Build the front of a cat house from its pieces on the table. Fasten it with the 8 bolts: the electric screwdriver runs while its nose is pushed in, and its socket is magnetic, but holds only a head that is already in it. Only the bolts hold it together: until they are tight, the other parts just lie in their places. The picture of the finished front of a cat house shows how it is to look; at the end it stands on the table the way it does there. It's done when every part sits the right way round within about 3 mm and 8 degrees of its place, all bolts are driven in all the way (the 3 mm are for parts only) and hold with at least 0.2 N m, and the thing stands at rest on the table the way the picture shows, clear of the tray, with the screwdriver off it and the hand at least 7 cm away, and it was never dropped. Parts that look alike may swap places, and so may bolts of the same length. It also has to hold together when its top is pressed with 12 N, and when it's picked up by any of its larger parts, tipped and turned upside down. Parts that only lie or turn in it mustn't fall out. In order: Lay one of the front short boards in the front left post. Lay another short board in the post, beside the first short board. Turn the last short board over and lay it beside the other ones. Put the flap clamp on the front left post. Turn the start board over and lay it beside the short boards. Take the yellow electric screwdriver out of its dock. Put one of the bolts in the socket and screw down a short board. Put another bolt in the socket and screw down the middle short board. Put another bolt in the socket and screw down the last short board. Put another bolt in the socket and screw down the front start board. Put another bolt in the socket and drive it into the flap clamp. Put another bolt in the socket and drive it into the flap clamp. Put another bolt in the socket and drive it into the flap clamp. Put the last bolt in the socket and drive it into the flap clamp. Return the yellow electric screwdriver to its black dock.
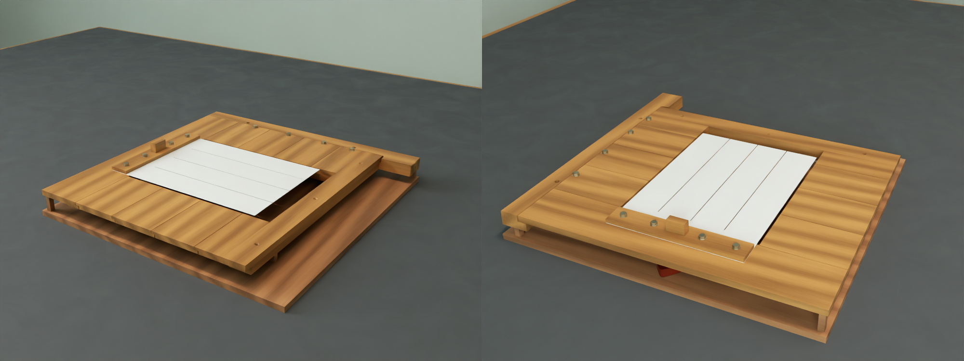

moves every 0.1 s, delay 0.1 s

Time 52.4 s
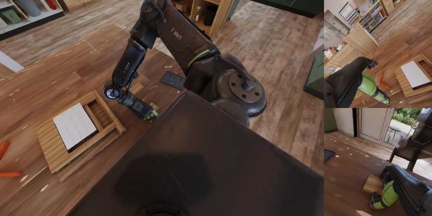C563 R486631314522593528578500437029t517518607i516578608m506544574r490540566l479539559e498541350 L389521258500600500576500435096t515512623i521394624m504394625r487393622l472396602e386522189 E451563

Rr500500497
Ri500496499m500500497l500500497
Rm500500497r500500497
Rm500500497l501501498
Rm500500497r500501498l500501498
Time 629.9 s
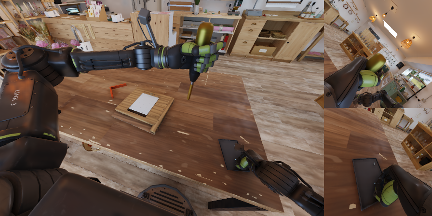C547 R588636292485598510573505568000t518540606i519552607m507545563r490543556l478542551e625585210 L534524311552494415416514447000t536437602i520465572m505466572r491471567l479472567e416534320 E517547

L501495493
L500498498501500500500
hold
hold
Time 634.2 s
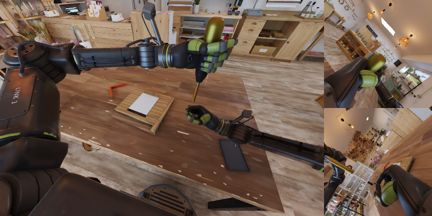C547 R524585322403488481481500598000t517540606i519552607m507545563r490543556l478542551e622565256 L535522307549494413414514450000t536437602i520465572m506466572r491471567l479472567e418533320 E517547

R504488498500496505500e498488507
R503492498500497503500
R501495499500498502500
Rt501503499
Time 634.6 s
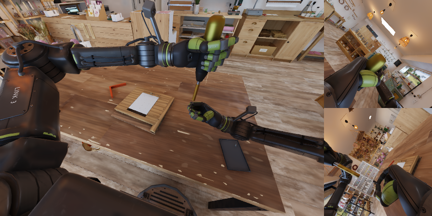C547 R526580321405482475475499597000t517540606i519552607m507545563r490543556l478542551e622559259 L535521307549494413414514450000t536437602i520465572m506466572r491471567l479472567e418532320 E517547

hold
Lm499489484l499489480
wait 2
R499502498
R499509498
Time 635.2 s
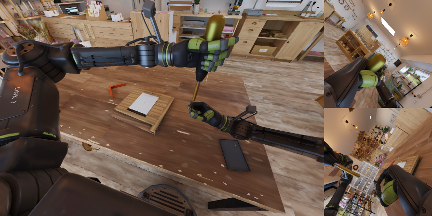C547 R526580322405481475475499597000t518540606i519552608m507545563r490543556l478542551e621559260 L535521307549494413414514450000t536437602i520465572m505466572r491471567l479472567e418532320 E517547

R499516498
R499523498
R500522498499501499500 Lm500489483
R500512498
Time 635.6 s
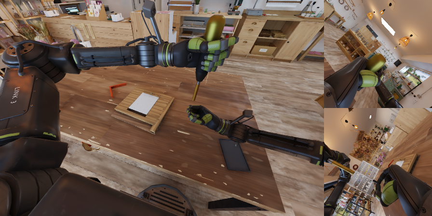C547 R525587321405481475475499597000t518540606i519552608m507545563r490543556l478542551e620563260 L535521307549494413414514450000t536437602i520465572m505466572r491471567l479472567e418532320 E517547

hold
R499498499
hold
hold
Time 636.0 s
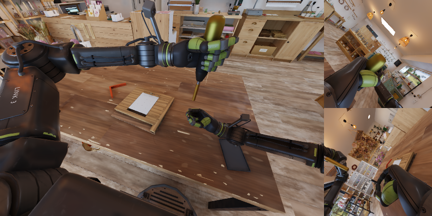C547 R525590321405481476476500597000t518540606i519552608m507545563r490543556l478542551e620565260 L535521307549494413414514450000t536437602i520465572m505466572r491471567l479472567e418532320 E517547

Lm501489484
hold
hold
hold
R500499499
hold
hold
Lm500489484
hold
Ll500489480
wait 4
Lm499489483
hold
hold
R499499499500499500500 L499500499501501500500
R499499499501496500500 L498505498501503500500
R499499500501492500500 L497512498501505500500
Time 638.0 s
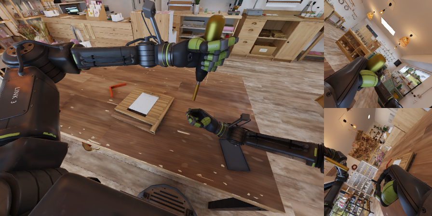C547 R525590321405481476475500597000t518540606i519552608m507545563r490543556l478542551e620564261 L535522307549494413414514451000t536437602i520465572m505466572r491471567l479472567e418532320 E517547

R499499501500488500500 L496521498501509501500
R499499500500486500500 L495527498501511501500m500489484
R500499500500489500500 L494529498501511500500l499489480
R500499499500493500500 L495526498501509500500
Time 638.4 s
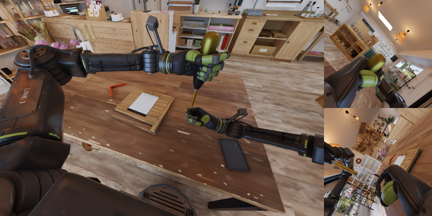C547 R525590321410481461460500592000t518540606i519552608m507545563r490543556l478542551e616562267 L534530306539494408409514461000t536437602i520465572m505466572r491471567l479472567e420536322 E517547

L497520497501506500500
L499513497501504500500
L499507498
L499502499
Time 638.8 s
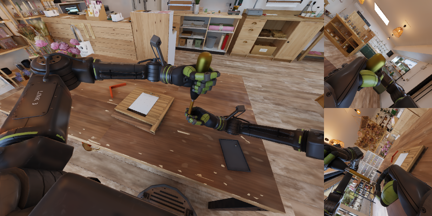C547 R525590320413481455455500589000t518540606i519552608m507545563r490543556l478542551e615561269 L532540305529493405406514470000t536437602i520465572m505466572r491471567l479472567e423541324 E517547

Lm501489483
L500499499
hold
hold
R499498499e503513493
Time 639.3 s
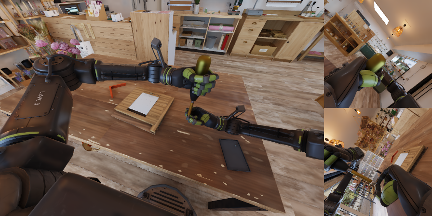C547 R525590320412481455455500589000t518540606i519552608m507545563r490543556l478542551e615561269 L532541306529494404406514471000t536437602i520465572m506466572r491471567l479472567e423542324 E517547

Le500503501
hold
Lm500489484
hold
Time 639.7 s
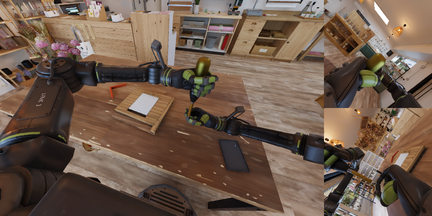C547 R525591320412481455455500589000t518540606i519552608m507545563r490543556l478542551e615565267 L532542306529494404406514471000t536437602i520465572m506466572r491471567l479472567e423544324 E517547

hold
Ri501496497
R500499499 Li501492484
hold
hold
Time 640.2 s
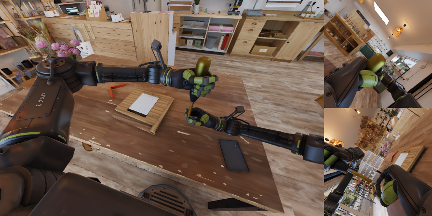C547 R525591320412481455455500589000t518540606i519552607m507545563r490543556l478542551e615565267 L532542306529494404406514471000t536437602i519465572m506466572r491471567l479472567e423544324 E517547

hold
Lt499498499
hold
Rt500504498i500497498
R500497499
R500495499 Lm499489484l500489480
R499494499
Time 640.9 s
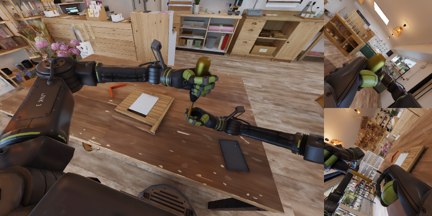C547 R525590320412481455455500589000t517540606i519552607m507545563r490543556l478542551e615565267 L532542306529494404406514471000t536437602i519465572m506466572r491471567l479472567e423544324 E517547

R499495499
Li502492483
R500498499
R500498499
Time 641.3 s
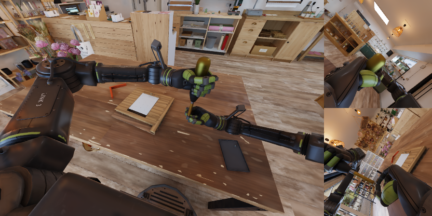C547 R525589320412481455455500589000t517540606i519552607m507545563r490543556l478542551e616564267 L532542306529494404406514471000t536437602i520465572m505466572r491471567l479472567e423544324 E517547

R500497499 Lm500489483
hold
R499498499500499500500
R499498499500495500500
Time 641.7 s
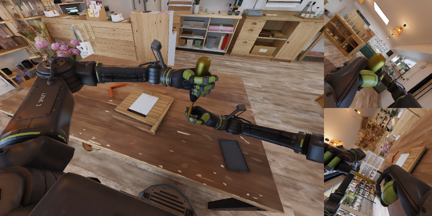C547 R525589320413481455455500589000t517540606i519552607m507545563r490543556l478542551e616564267 L532542306529494404406514471000t536437602i520465572m505466572r491471567l479472567e423544324 E517547

R499498500500491500500
R499499500500489500500
R499499500500490500500 L499498499m501489484
R499498499500499500500t501503498m500500501
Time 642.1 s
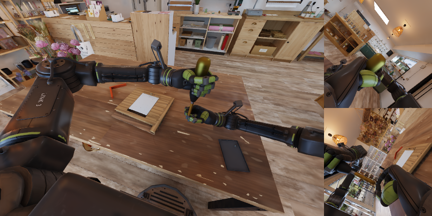C547 R525588320419481445444500583000t517540606i519552607m507545563r490543556l478542551e612563271 L532542306529494404406514471000t536437602i520465572m505466572r491471567l479472567e423544324 E517547

R500498498500509500500r500500501l500499501
R501499497500514500500m500500502r500499502
R501499497500516500500
R501498498500517500500l501500501
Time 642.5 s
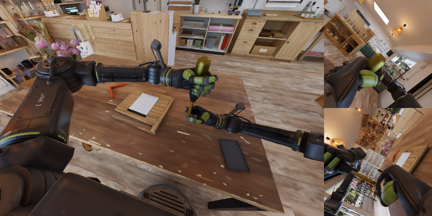C547 R525588320413481455454500589000t518540606i519552607m507545564r490542557l478541552e615563268 L532542305529494404406514471000t536437602i520465572m506466572r491471567l479472567e423544324 E517547

R500499498500514500500
R500499499500504500500m499500501 Lm500489484
R499499500500493499500 Ll499489480
R499498501501487499500
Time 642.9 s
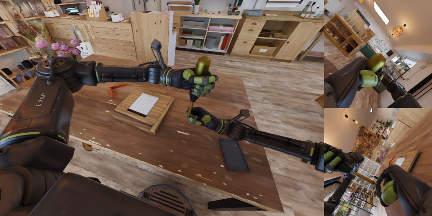C547 R525588321408481466466500594000t518540605i519552607m506545565r490542558l478541553e619566261 L532542306529494404406514471000t536437602i520465572m506466572r491471567l479472567e423544325 E517547

R499498500500486500500
R499499499500491500500
hold
Rm500500499l500500499
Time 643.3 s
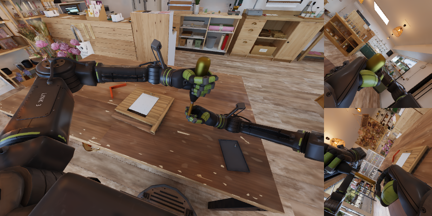C547 R525588320414481452452500588000t518540606i519552607m506545565r490542558l478541553e615563267 L532542306529493404406514471000t536437602i520465572m506466572r491471567l479472567e423544324 E517547

Rr500501499 Lm499489483
Rm500500498r500501498e504526488
hold
Rl500500499
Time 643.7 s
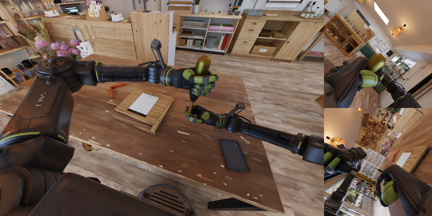C547 R525587320414481453452500588000t518540606i519552607m506545564r490543557l478541552e616566266 L532542306529494404406514470000t536437602i520465572m505466572r491471567l479472567e423543324 E517547

hold
hold
hold
Lm500489484
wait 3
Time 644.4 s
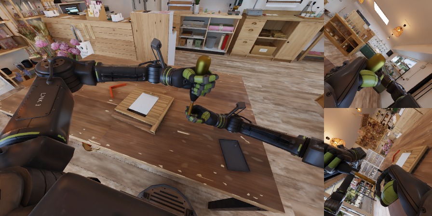C547 R525587320414481453452500588000t518540606i519552607m506545563r490543556l478541551e616569264 L532541306529493404406514471000t536437602i520465572m506466572r491471567l479472567e423543324 E517547

hold
hold
Lm501489484
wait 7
Lm500489483
hold
hold
hold
hold
Rt500501500i500499500
Rt500499500i500501500
Rt500496500i500504500
Rt500494501i499507500m500500501 Lm499489484
Rt500494500i499508500m500499505r500498504l501498503 Ll500489480
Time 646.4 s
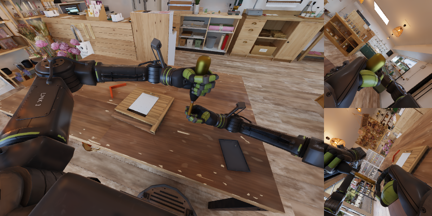C547 R525587320414481453452500588000t518539606i519553607m506545563r490543556l478541551e616569264 L532541306529493404406514471000t536437602i520465572m506466572r491471567l479472567e423543324 E517547

Rt500496500m500498507r500499504l501498505
Rm500499507r500498507
R500500499m500500505
R502501501m500501503r500499505l500500502
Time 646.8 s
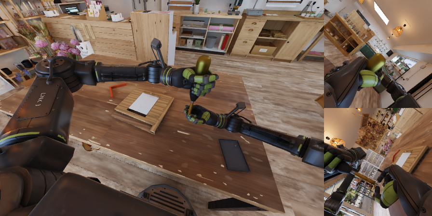C547 R525587320414481453452500588004t518533606i518561607m506543570r490541561l479539555e616569264 L532541306529494404406514471000t536437602i520465572m505466572r491471567l479472567e423543324 E517547

R504502503m500500502r500500502
R507504506501500499500m500500502r500500502l500500502 Li501492483m500489484
R506506510501501497500
R498505517503502493500l500500502
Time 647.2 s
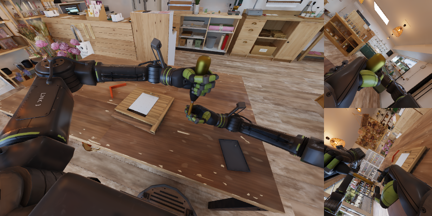C547 R527589322414482452452500588005t518533606i518561608m506543573r490540565l478539557e616569265 L532541306529494404406514471000t536437602i520465572m505466572r491471567l479472567e423543324 E517547

R489502523504503489500
R480499528506504486500l501500501
R476498532507504484500
R476497534507505483500 Lm501489483
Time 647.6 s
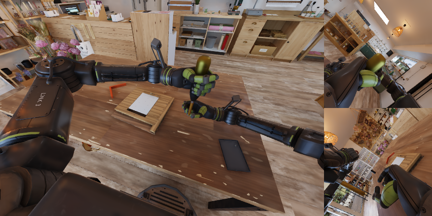C547 R523591332411497455455501589005t518533606i518561608m506543574r490540566l478539559e611566271 L532541306529494404406514471000t536437602i519465572m505466572r491471567l479472567e423543324 E517547

R478496534507505482500
R480496533507505482500
R482495534507505483500
R484494534507505484500
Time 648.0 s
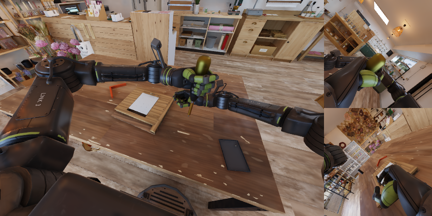C547 R514591347411525462462503592005t518533606i518561608m506543574r490540566l479539559e602556281 L532541305529493404406514471000t536437602i519465572m506466572r491471567l479472567e423543324 E517547

R486494534507505484500
R487493535507505483500
R489492536507505483500 Lm500489484
R491491534506505484500
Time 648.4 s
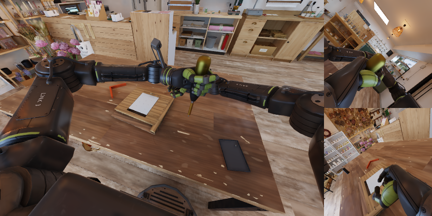C547 R508590363417549472469502595005t518533606i518561608m506543574r490540566l479539559e588545289 L532541305529493404406514471000t536437602i519465572m506466572r491471567l479472567e423543324 E517547

R493491530506504486500 Ll499489481
R496493520505503490500
R498496511503502494500
R500497504501501497500
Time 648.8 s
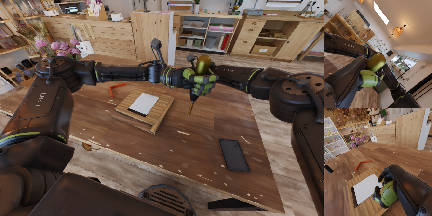C547 R505588376428566481474500596005t518533606i518561608m506543574r490540566l479539559e574539294 L532541305529493404406515471000t536437602i519465572m506466572r491471567l479472567e423543324 E517547

hold
Li502492484
hold
hold
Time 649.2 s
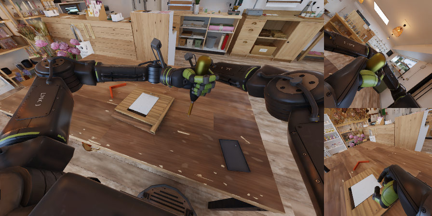C547 R505588378430568482474500597005t518533606i518561608m506543574r490540566l479539559e572538294 L532541305529493404406515471000t536437602i520465572m506466572r491471567l479472567e423543324 E517547

hold
Lm499489484
L501493498
L501486498
R501499498 L500473498
L500462498
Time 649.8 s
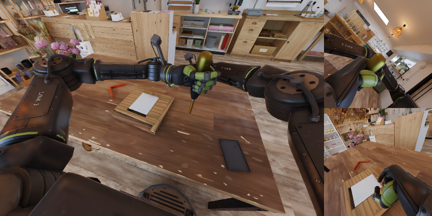C547 R505588378429568482474500597005t518533606i518561608m506543574r490540566l479539559e572538294 L532538305529493404406514471000t536437602i520465572m505466572r491471567l479472567e423542324 E517547

L501453498e502467494
L502449498m500489483e505459491
L501448498l500489480e505458489
L501448498e505459486
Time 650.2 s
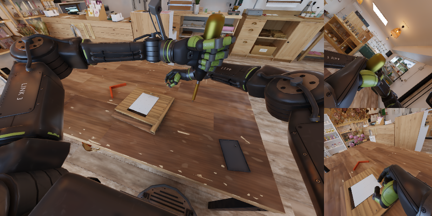C547 R505588378429568482474500597005t518533606i518561608m506543574r490540566l479539559e572538294 L532518305529494404406514471000t536437602i520465572m505466572r491471567l479472567e424529321 E517547

L501447498e507460484
L501449498e508464483
L500451497e509464482
L500456498e511463479
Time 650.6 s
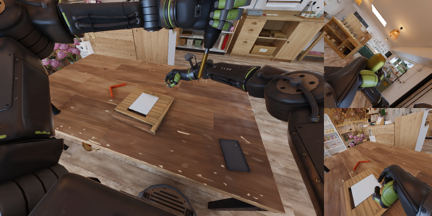C547 R505588378429568482474500597005t518533606i518561608m506543574r490540566l479539559e572538294 L532497305529494404406514471000t536437602i520465572m505466572r491471567l479472567e426513315 E517547

L501468498m501489484l499489480e512469480
L501479498e510479485
L501489498
hold
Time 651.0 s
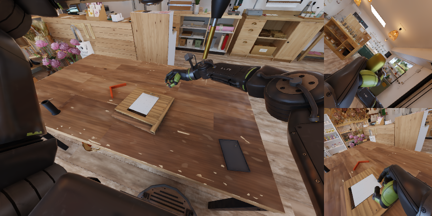C547 R505588378429568482474500597005t518533606i518561608m506543574r490540566l479539559e572539294 L532485305529494404406514471000t536437602i520465572m506466572r491471567l479472567e430500307 E517547

hold
hold
Li501492483m500489484
L501498499
L500499512501495500500
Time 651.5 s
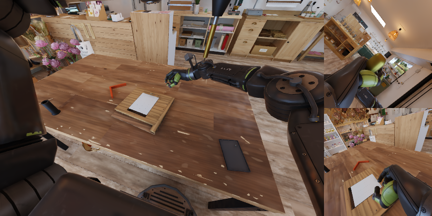C547 R505588378429568482474500597005t518533606i518561608m506543574r490540566l479539559e572538294 L532485305529493404406514471000t536437602i520465572m506466572r491471567l479472567e430500306 E517547

L498501540501485500500
L492506574501473500500
L481514603501463500500
L467526621501455500500
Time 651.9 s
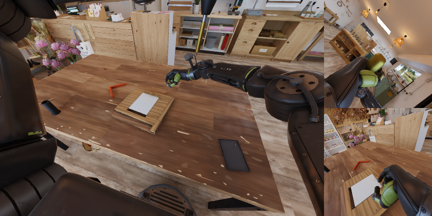C547 R505588378429568482475499597005t518533606i518561608m506543574r490540566l479539559e572538295 L531486323548493413414515451000t536437602i519465572m506466572r491471567l479472567e427502308 E517547

L450539630501451500500
L435550624501452500500
L430554604500457500500
L439547575500466500500m499489484
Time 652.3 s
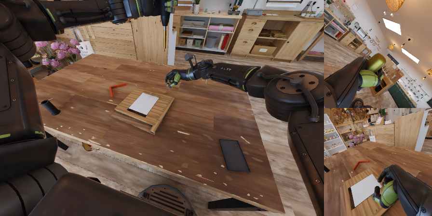C547 R505588378429568482475500597005t518533606i518561608m506543574r490540566l479539559e572538294 L513502378592493462463516408000t536437602i519465572m506466572r491471567l479472567e417515312 E517547

L456533547500477501500l500489480
L475518524501486501500i502492483
L491506507
L499500499500498501500
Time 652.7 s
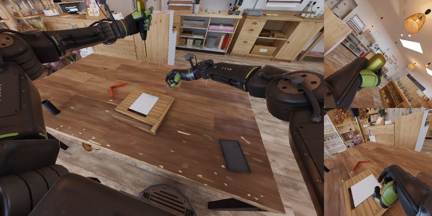C548 R506588377429569482475500597005t518533606i518561608m506543574r490540566l479539559e573538293 L493518404600493497498515401000t536437602i519465572m505466572r491471567l479472567e411527313 E517547

Lm500489484
L501497498
hold
L502498498500500501500
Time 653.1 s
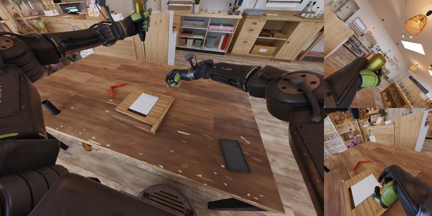C547 R505588378429568482474500597005t518533606i518561608m506543574r490540566l479539559e573538294 L492519405600493499500515401000t536437602i520465572m505466572r491471567l479472567e410528313 E517547

hold
hold
L501500497r498486487
L501504497
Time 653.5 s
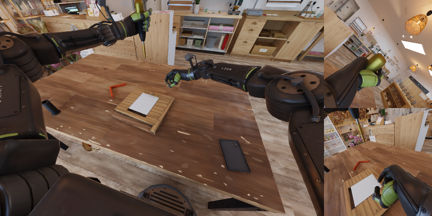C548 R505588377429568482474500597005t518533606i518561608m506543574r490540566l479539559e573538294 L492519405600493499500515401000t536437602i520465572m505466572r491471567l479472567e410527313 E517547

L500511498
L501516498
L501523498
L502528497500500501500m501489484
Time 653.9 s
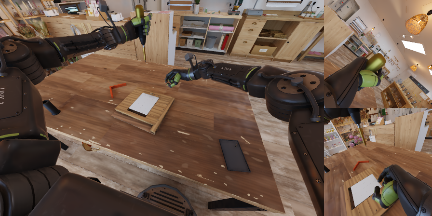C547 R505588378429568482474500597005t518533606i518561608m506543574r490540566l479539559e573538294 L492524405600493499500515401000t536437602i520465572m505466572r491471567l479472567e409531314 E517547

L501535497
L502539497i502492484
L501543498
L501544498m500489484
